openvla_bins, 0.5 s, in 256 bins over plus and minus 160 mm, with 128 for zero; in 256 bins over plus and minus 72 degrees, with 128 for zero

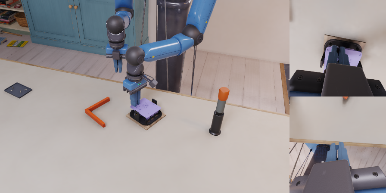R -124 -130 1278, 0 78 63, -100 -4 4, 8. L -41 24 1164, -2 80 60, 69 -42 59, 7. Base. Camera 807, 0 -78 -62

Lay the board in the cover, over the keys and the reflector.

128 128 128 128 128 128 24 129 135 134 126 127 130 13 128 128 128
